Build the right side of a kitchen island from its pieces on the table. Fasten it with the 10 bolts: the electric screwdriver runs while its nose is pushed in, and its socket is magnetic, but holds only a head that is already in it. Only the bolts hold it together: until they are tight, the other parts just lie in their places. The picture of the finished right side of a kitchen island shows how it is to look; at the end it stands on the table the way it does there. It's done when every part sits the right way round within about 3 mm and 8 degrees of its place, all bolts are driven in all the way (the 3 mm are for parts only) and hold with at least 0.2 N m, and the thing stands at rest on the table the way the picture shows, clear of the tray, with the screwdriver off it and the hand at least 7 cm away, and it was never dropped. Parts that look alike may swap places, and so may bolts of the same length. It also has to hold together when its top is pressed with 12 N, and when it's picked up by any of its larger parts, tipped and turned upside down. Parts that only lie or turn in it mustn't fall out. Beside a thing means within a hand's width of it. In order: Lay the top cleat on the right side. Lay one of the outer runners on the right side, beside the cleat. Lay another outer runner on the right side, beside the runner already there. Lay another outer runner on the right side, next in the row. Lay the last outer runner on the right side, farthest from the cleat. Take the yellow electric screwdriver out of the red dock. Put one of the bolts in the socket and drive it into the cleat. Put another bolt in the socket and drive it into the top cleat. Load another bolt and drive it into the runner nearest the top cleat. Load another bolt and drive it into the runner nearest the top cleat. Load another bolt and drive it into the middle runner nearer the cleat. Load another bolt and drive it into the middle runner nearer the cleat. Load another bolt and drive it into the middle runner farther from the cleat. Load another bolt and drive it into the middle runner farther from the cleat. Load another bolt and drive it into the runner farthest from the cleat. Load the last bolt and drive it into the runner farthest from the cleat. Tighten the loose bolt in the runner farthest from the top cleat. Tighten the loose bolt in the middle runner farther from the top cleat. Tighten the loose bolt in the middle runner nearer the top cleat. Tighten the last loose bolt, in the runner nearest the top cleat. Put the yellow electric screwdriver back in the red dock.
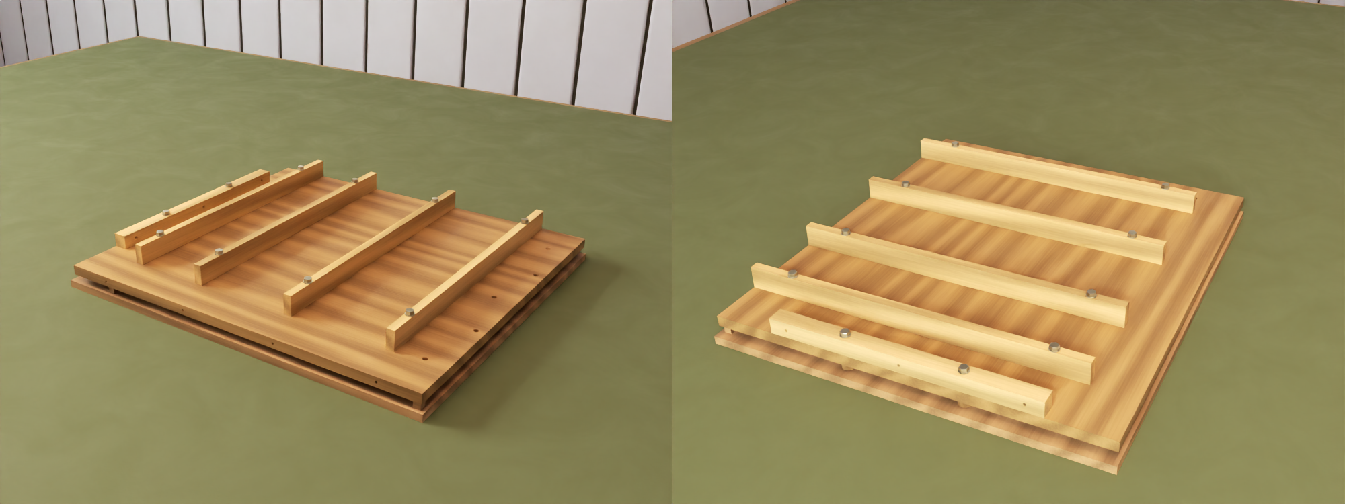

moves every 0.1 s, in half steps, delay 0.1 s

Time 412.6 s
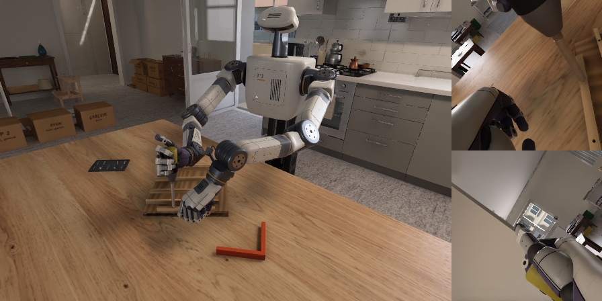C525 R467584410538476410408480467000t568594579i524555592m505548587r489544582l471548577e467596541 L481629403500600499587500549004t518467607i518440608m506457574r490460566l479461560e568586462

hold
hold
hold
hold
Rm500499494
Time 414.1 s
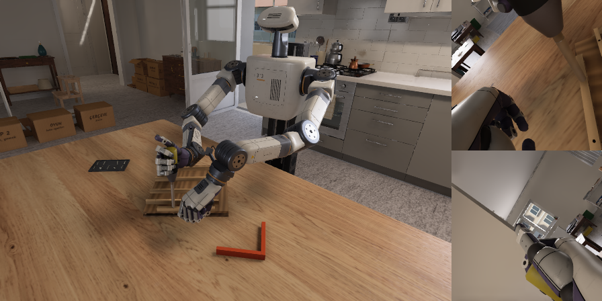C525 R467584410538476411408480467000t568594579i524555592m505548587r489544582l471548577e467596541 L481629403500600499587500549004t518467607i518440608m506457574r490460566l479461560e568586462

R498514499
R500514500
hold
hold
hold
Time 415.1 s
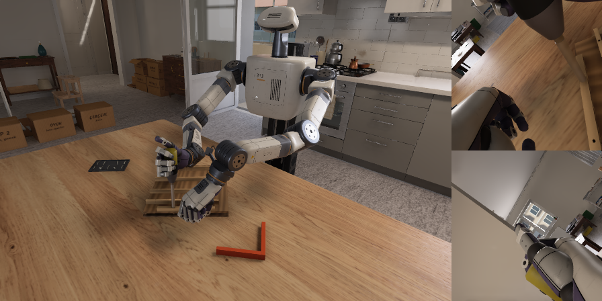C525 R467585410538476410408480467000t569593579i524555592m505548587r489544582l471548577e467596540 L481629403500600499587500549004t518467607i518440608m506457574r490460566l479461560e568586462

hold
R497512501
hold
hold
hold
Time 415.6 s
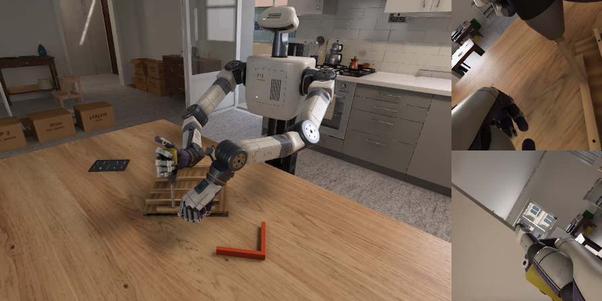C525 R467585410538476410408480467000t569593579i524555592m505548587r489544582l471548577e467596540 L481629403500600499587500549004t518467607i518440608m506457574r490460566l479461560e568586462

R500510500
hold
hold
hold
hold
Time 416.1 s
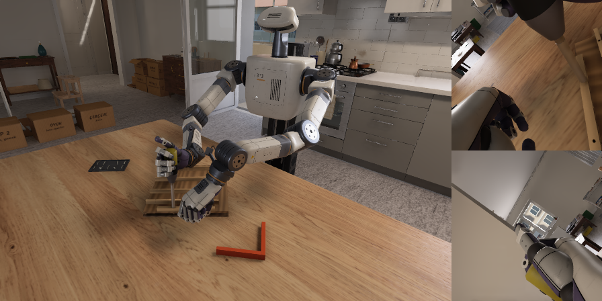C525 R467585410538476410408480467000t569593579i524555592m505548587r489544582l471548577e467596540 L481629403500600499587500549004t518467607i518440608m506457574r490460566l479461560e568586462

hold
hold
hold
hold
hold
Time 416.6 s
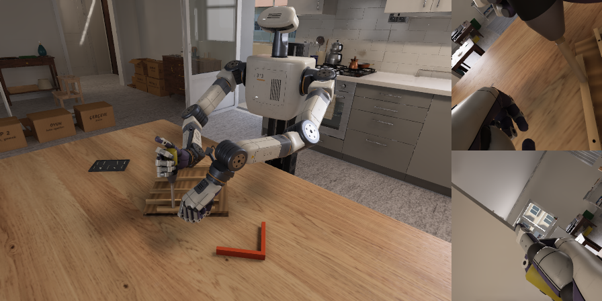C525 R467585410538476410408480467000t569593579i524555592m505548587r489544582l471548577e467596541 L481629403500600499587500549004t518467607i518440608m506457574r490460566l479461560e568586462

hold
hold
hold
Ri498498495m500499493l500499498
Rr500499494
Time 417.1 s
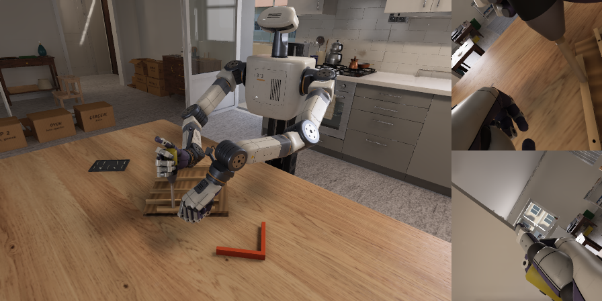C525 R467585410538476411408480467000t569594579i524554592m505547587r489543582l471548577e467596541 L481629403500600499587500549004t518467607i518440608m506457574r490460566l479461560e568586462

hold
hold
hold
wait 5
R497504501
R495502502500500496500
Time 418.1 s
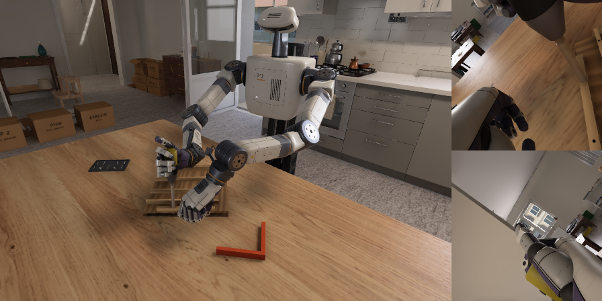C525 R467585410538476410408480467000t569594579i524554592m505547587r489543582l471547577e467596541 L481629403500600499587500549004t518467607i518440608m506457574r490460566l479461560e568586462

R488500501500500491500
R478500501500500485500
R461502499500502476500e496496500
R445504499501502465500
R435508497501502461500
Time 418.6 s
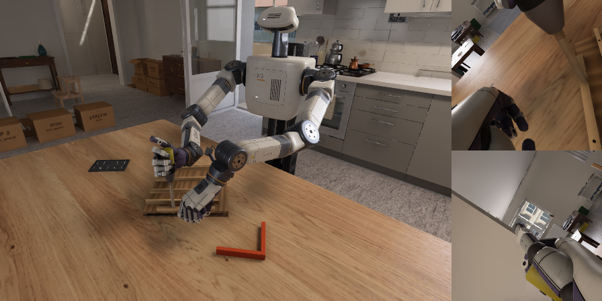C525 R462584410534472410406490467000t569594579i524554592m505547587r489543582l471547577e466596541 L481630403500600500587500549004t518467607i518440608m506457574r490460566l479461560e568586462

R435512497501500459500
R439516498501500461500
R450516499501500465500
R461516499499502473500
R477510498499502482500
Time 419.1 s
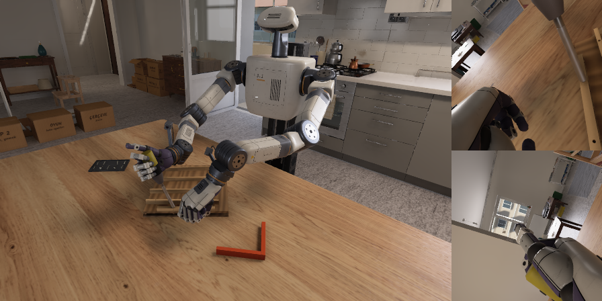C525 R448586410525464410407518467000t569594579i524554592m505547587r489543582l471547577e466595541 L481629403500600499587500549004t518467607i518440608m506457574r490460566l479461560e568586462

R487504499501500489500
R496498498501500494500
R500494500
R502490501
hold
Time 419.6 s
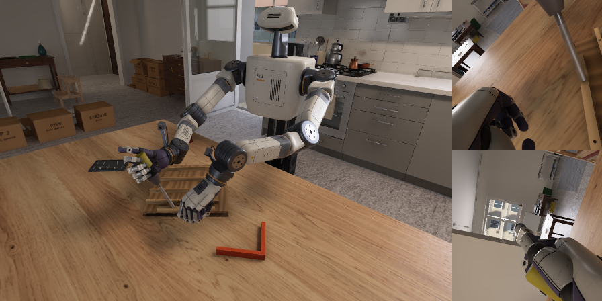C525 R445586410523463410409524467000t569594579i524554592m505547587r489543582l471547577e465595541 L481630402500600500587500549004t518467607i518440608m506457574r490460566l479461560e568586462

hold
hold
hold
hold
hold
hold
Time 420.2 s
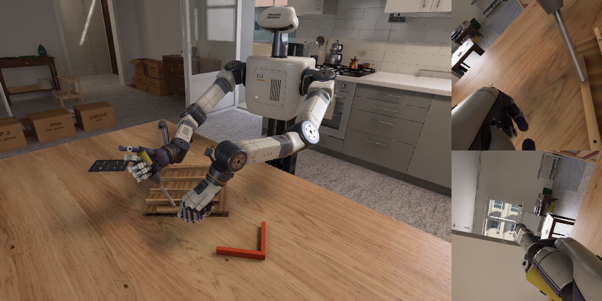C525 R445585410522462410409524467000t569594579i524554592m505547587r489543582l471547577e465595541 L481630402500600500587500549004t518467607i518440608m506457574r490460566l479461560e568586462

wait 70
R500494500
R499476502e488490503 L501496507500494500500
R493456510 L501492512500486500500
R472448536 L502488519500476500500
R452454561 L501486522500470500500
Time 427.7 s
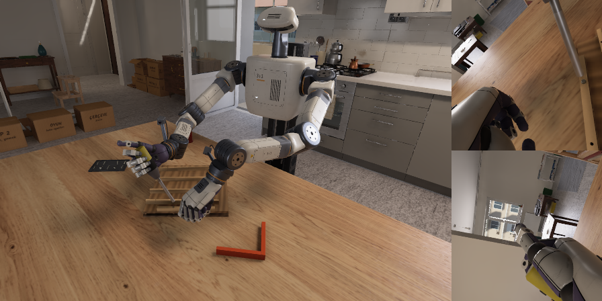C525 R444579412522462410409524467000t569594579i524554592m505547587r489543582l471547577e461593543 L481629404500600500583500556004t518467607i518440608m506457574r490460566l479461560e570589462

R434466582e428490579 L501486527500464500500
R432476585 L502482529500462500500
R430480584 L504480530500460500500
R431480583 L504480530500460500500
R427476585e450482585 L500480529500460500500
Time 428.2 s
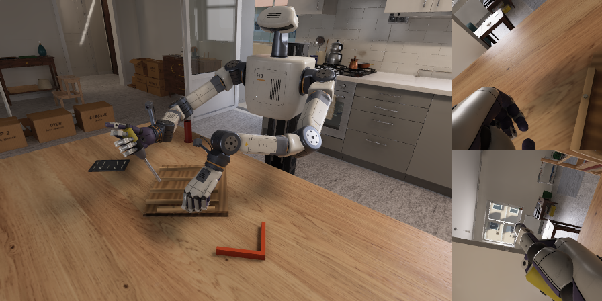C525 R427573432522462410409524468000t569594579i524554592m505547587r489543582l471547577e446592563 L482624411500600500561501579004t518467607i518440608m506457574r490460566l479461560e571593464

R428478588 L499482530500462500500
R429478586 L498484528500466500500
R439480580 L501486522501472498500
R452484561 L501490516501478498500
R466490544 L501492512500484500500
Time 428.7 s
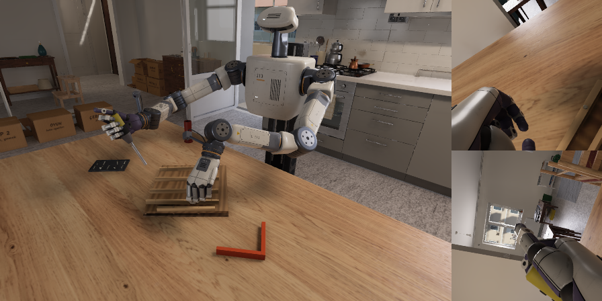C525 R411568451522462410409524468000t569594579i524554592m505547587r489543582l471547577e438588581 L482621417500600500538500592004t518467607i518440608m506457574r490460566l479461560e568594466

R483494523
L501498503
hold
hold
hold
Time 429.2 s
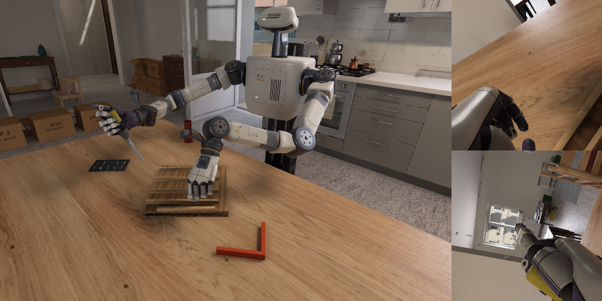C525 R409568454522462410409524467000t569594579i524554592m505547587r489543582l471547577e438588584 L482620418500600500535501594004t518467607i518440608m506457574r490460566l479461560e567594467

hold
B500498495
B499494482
B497487463
B497481447
B498477437
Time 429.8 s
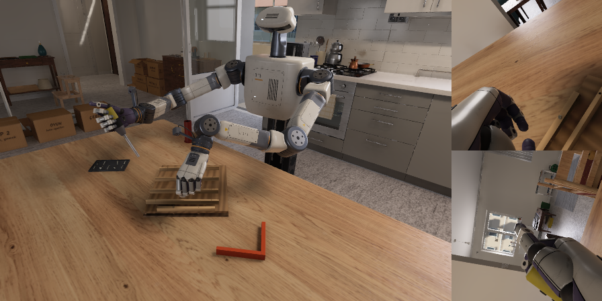C525 R396568472514462408406524476000t569594579i524554592m505547587r489543582l471547577e436588599 L464620429499600500543500590004t518467607i518440608m506457574r490460566l479461560e554594471

R494500504 B498478437
B499480443
B500485457
B500492476
B500496487
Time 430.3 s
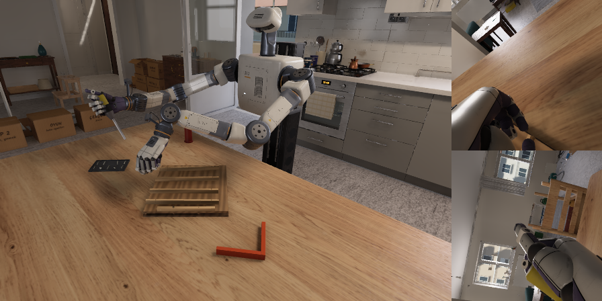C525 R372568512498462408403524493000t569594579i524554592m505547587r489543582l471547577e434588629 L433620457500600499558501581004t518467607i518440608m506457574r490460566l479461560e528594482

B501494481
B502487464
B502481447
B503477437
B504477437
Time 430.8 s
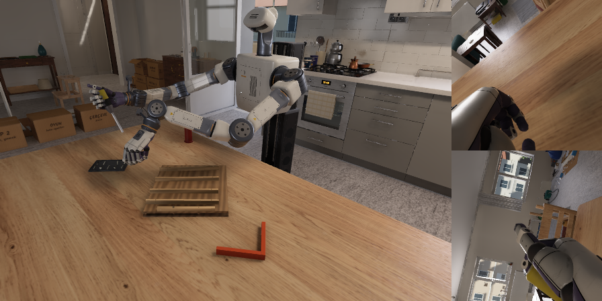C525 R359568542485462409403524506000t568594579i524554592m505547587r489543582l471547577e436588650 L411620480500600500569500572004t518467607i518440608m506457574r490460566l479461560e509594492

B505480444
B504487460
L503500495 B502493478
hold
hold
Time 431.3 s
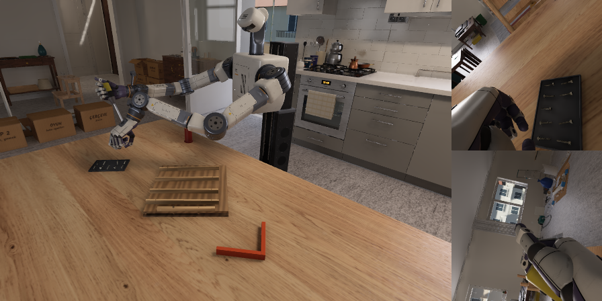C525 R349568572474462411405524518000t568594579i524554592m505547587r489543582l471547577e440588670 L394620504500600499577501563004t518467607i518440608m506457574r490460566l479461560e492594503

hold
hold
hold
hold
hold
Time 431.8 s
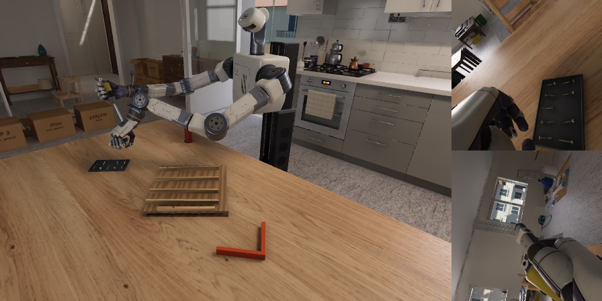C525 R350568571474462411405524518000t568594579i524554592m505547587r489543582l471547577e440588669 L394620503499600500577501563004t518467607i518440608m506457574r490460566l479461560e493594503

hold
hold
hold
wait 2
R503506493496500498500
R506520483487500494500
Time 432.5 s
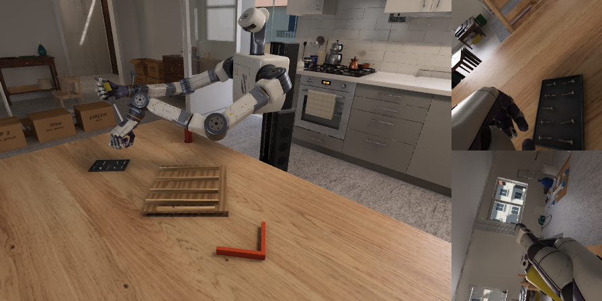C525 R350568571474461412405524518000t568594579i524554592m505547587r489543582l471547577e440589669 L394620503499600500577501563004t518467607i518440608m506457574r490460566l479461560e493594503

R511542466474500490500
R514558451462500487500
R514566445458502485500
R511564452461504484500e570606374
R510558460465504486500e552564401
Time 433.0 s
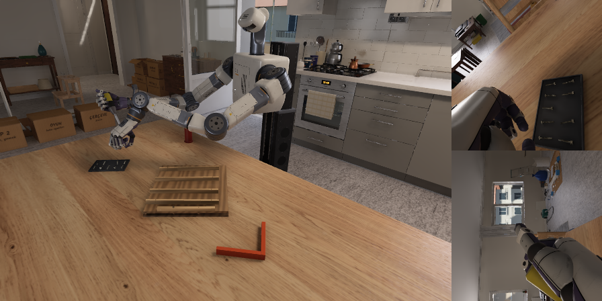C525 R352580562468442425408538510000t568594579i524554592m505547587r489543582l471547577e451612647 L394620503499600500577501563004t518467607i518440608m506457574r490460566l479461560e493594503

R510556460466502487500
R511558452464502488500
R511556452464500488500
R510544460470500488500
R504524478480500491500
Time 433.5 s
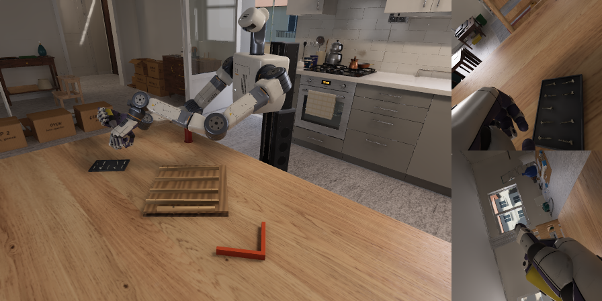C525 R355593552461427444412547498000t568594579i524554592m505547587r489543582l471547577e454615634 L394621503499600500577501563004t518467607i518440608m506457574r490460566l479461560e493594503

R502510490
hold
R500498500
hold
R500498500498500499500
hold
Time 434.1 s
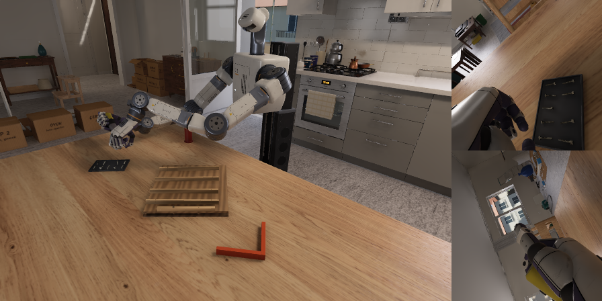C525 R355594551460425447413549496000t568594579i524554592m505547587r489543582l471547577e454615632 L394620503499600500577501563004t518467607i518440608m506457574r490460566l479461560e493594503

hold
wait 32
L494508504500502500500
L483524508500506500500
L469544514500510500500
L458560520500516500500
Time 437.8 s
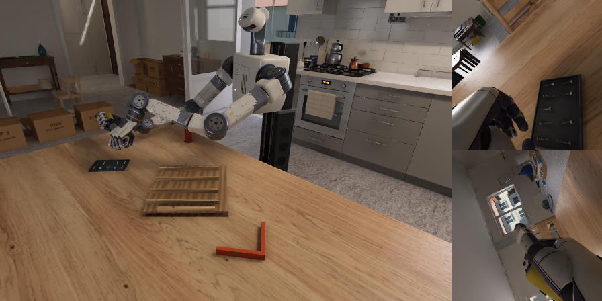C525 R355594551460425448413549496000t568594579i524554592m505547587r489543582l471547577e454614632 L392623504499600500579500562004t518467607i518440608m506457574r490460566l479461560e491594505

L455566521500516500500
L459564516500514500500
L471554511499510502500
L485542504
L497526503
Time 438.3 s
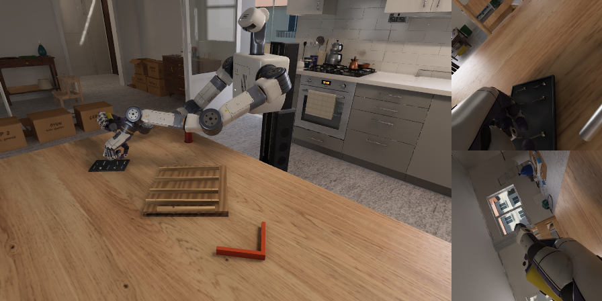C525 R355594551460425448413549496000t568594579i524554592m505547587r489543582l471547577e454615631 L383638508500600500585500552004t518467607i518440608m506457574r490460566l479461560e487592513

R501498498 L500512500
hold
hold
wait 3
L502502501
hold
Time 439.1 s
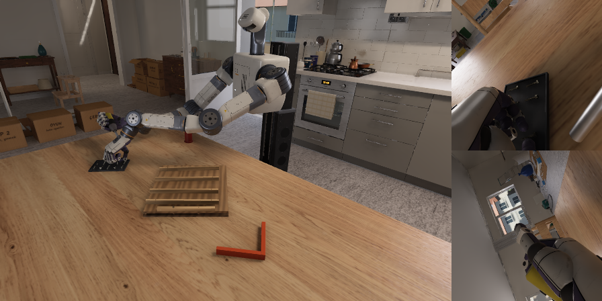C525 R355594551460425448413549496000t568594579i524554592m505547587r489543582l471547577e454614631 L383640508499600500585501552004t518467607i518440608m506457574r490460566l479461560e487592514

L502504501
L500502500
L500504500
L500504500t500498499i500501499
Lt500496498i500503499m500500499r500500499l500500499
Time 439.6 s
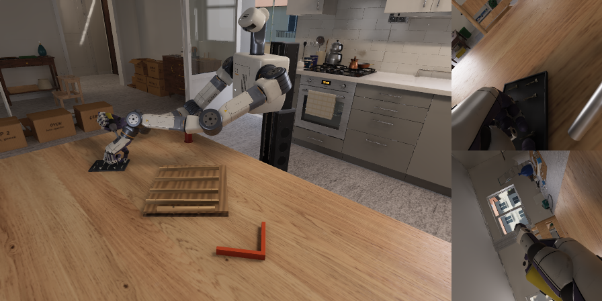C525 R355594551460425448413549496000t568594579i524554592m505547587r489543582l471547577e454614631 L383641508499600500585501552003t518467606i518440608m506457574r490460566l479461560e487592514

Lt501494497i501505498m500500497r500500497l501500497
L502504501t501494498i501505498
Lm500500497r500500497l501499497
Li500502500m500500497r500500497l501500497
L500498500t500499500m500500497r500500497l500500498
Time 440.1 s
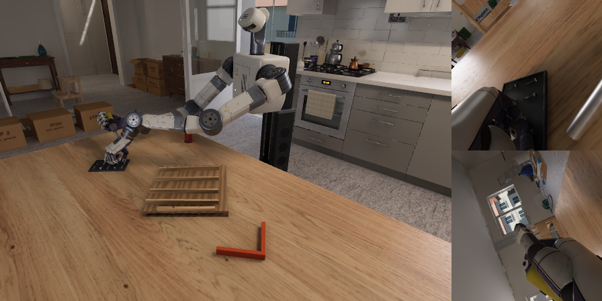C525 R355594551460425448413549496000t568594579i524554592m505547587r489543582l471547577e454614631 L383642508499600500585501552000t518460604i519445605m506457570r490460563l479461556e487593514

Li500501501m500500497r500500497l500500498
Lm500500497r500499498
Li500501500m500499498l500499499
Lr500498499
Lt499502502i499498502m500500501r499499500l500499500
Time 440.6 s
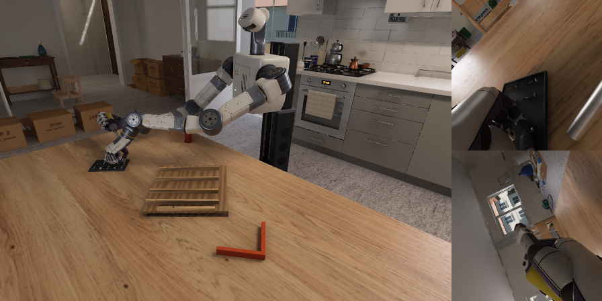C525 R355594551460425448413549496000t568594579i524554592m505547587r489543582l471547577e454614631 L383641508499600500585501552000t518460605i519446606m507456566r490460559l479460554e487593514

Lt499500501i500500501m500500503r500500502l500500502
L500502500t500498499i500501500m500500502l500500501
Lt500496498i500503499r500499500
Lt500497499i500502500m500500498l500500499
hold
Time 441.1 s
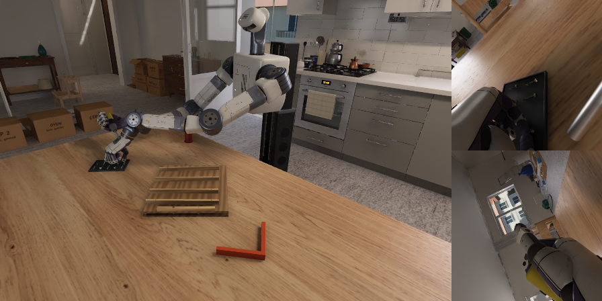C525 R355594551460425448413549496000t568594579i524554592m505547587r489543582l471547577e454614631 L383641508499600500585501552000t518460605i519446606m507456568r490459560l478460555e487593514

L502504501r500500499
Li500503499
hold
hold
hold
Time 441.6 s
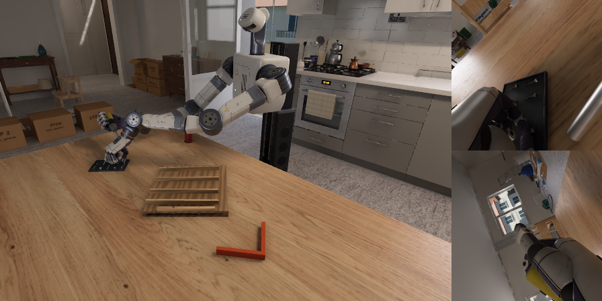C525 R355594551460425448413549496000t568594579i524554592m505547587r489543582l471547577e454614631 L383641508499600500585501552000t518460605i519446607m507456566r490458559l478460554e487593514

hold
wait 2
Le501510516
hold
Lt500497499
Ri498498495
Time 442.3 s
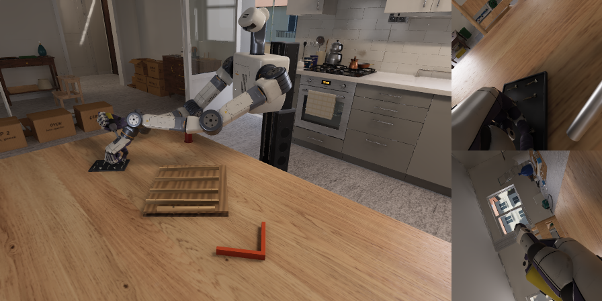C525 R355594551460425448413549496000t568594579i524554592m505547587r489543582l471547577e454614631 L383641508499600500585501552000t518460606i519446607m507456566r490458559l478460554e487594516

L501504498
L501498498
L500490500
L501484503504500500500e500494487
L504480506511500501500t501496498i501504498r500500499l501499499
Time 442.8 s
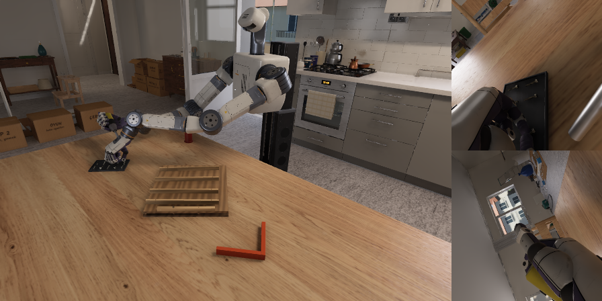C525 R355594551460425448413549496000t568594579i524554592m505547587r489543582l471547577e454614631 L383640508499600501585500552000t518459606i519446607m507456566r490458559l478460554e487593515

L509482509524498500500m500500499
L513488515539498501500t501495497i501505497m500499498r500499498l500499498
L515492520551498499500
L516494523555498499500m500499498r500499498
L516494523557496500500e512510484
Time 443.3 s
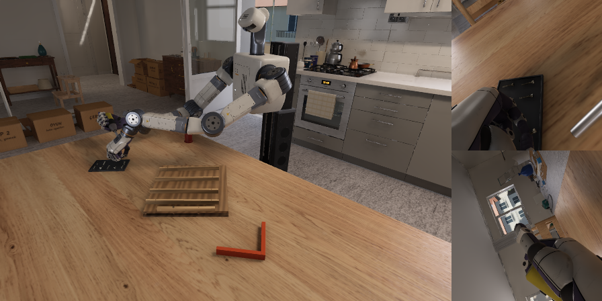C525 R355594551460425448413549496000t568594579i524554592m505547587r489543582l471547577e454615631 L385637513499595531584484551000t518459606i519447607m507455564r490457557l478459552e489595511

L516496523559496501500
L516494523557498500500m500500499l500499499
L515494525557498500500
L507492528547498499500
L496488527533498500500t500495498
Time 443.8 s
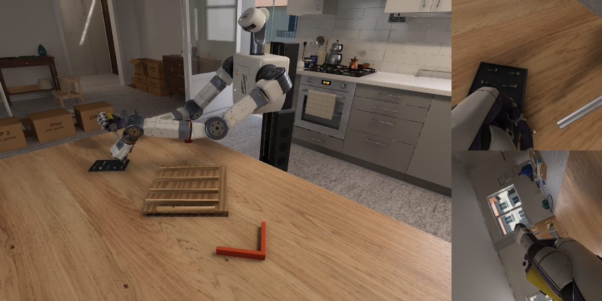C525 R355594551460425448413549496000t568594579i524554592m505547587r489543582l471547577e454614631 L389635521498571570583462541000t518459606i519447607m507455563r490457556l478458551e492598510

L491484524
L491488515506500501500
L495494511i501506497
L496496505
L498496504
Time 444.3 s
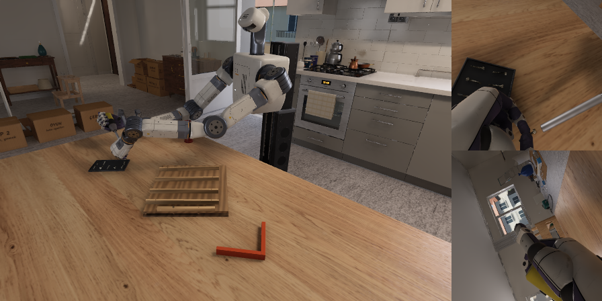C525 R355594551460425448413549496000t568594579i524554592m505547587r489543582l471547577e454614631 L387632525497565576583460538000t518459606i519447608m507455563r490457556l478458551e490596511

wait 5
L500500500
hold
Li501506496
hold
hold
Lt501494496i502507495
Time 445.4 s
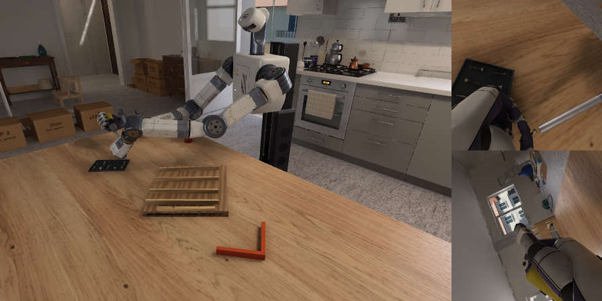C525 R355594551460425448413549496000t568594579i524554592m505547587r489543582l471547577e454614631 L386632525497566576583460538000t518459606i519447608m507455563r490457556l478458551e490596512

L501498503t501490494i502511493m500500501l501501501
L500496504t501488493i502512492l501501500
L500496504
L500496504i501512491m500500499
L497494505
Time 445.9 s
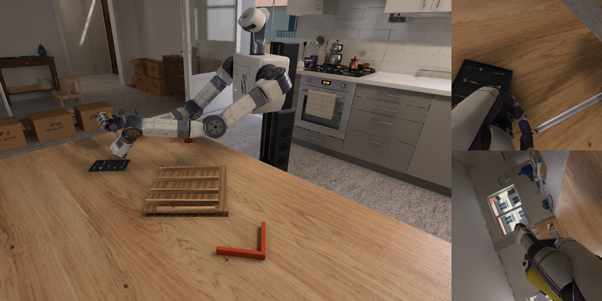C525 R355594551460425448413549496000t568594579i524554592m505547587r489543582l471547577e454614631 L386631526497566576583460538000t518459606i520447608m507455563r490457556l478459551e490596512

L497494507
L494492513
L492492516t502488493e495492502
L490490517
L490490517
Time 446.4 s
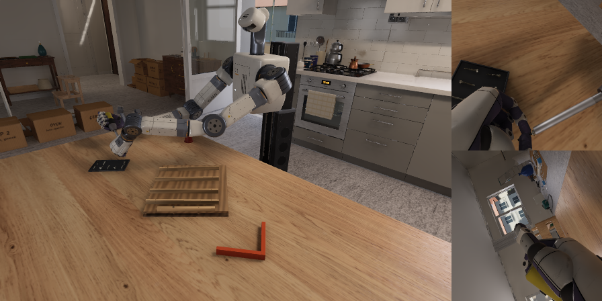C525 R354594552460425447413549496000t568594579i524554592m505547587r489543582l471547577e454614632 L385630528497566575583460538000t516459606i520447608m507455562r490457556l478459551e489595512

L491492515e493490501
L491492515
hold
hold
hold
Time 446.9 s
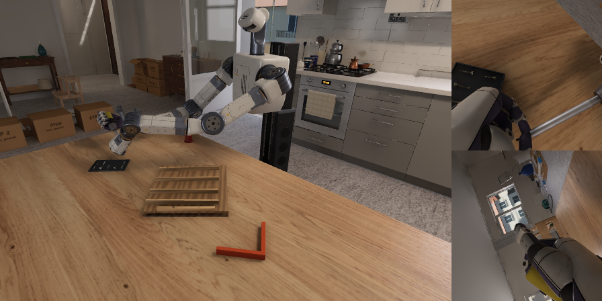C525 R354594552461425447413549496000t568594579i524554592m505547587r489543582l471547577e453614633 L384630529497566575583459538000t517459606i520447608m507455562r490457556l478459551e488593512

hold
Lt503489494
hold
hold
hold
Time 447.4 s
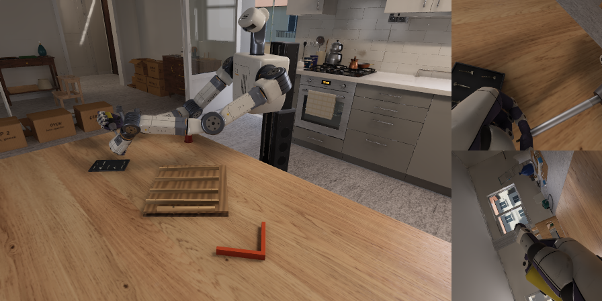C525 R354594552461425447413549496000t568594579i524554592m505547587r489543582l471547577e453614633 L384630529497566575583459538000t518459606i520447608m507455562r490457556l478459551e488593512

hold
hold
hold
L498494508t502489494
L501496503t502491495i502510493
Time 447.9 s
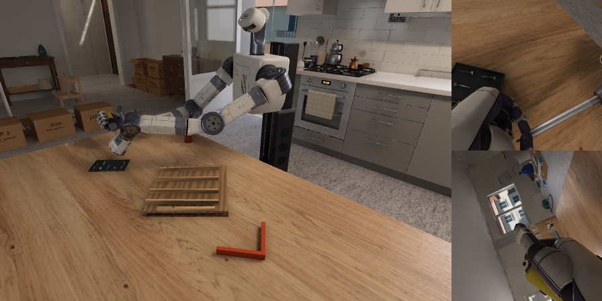C525 R354594552461425447413549496000t568594579i524554592m505547587r489543582l471547577e453614633 L384630529497566575583459538000t518459606i520447608m507455562r490457556l478459551e488593512

L503498499t502492496i502509493
L504498495t502493497i502508494
L504500495t501495498i501506496
L504500495t500499499i500502499
L504500495t499501500i498499500
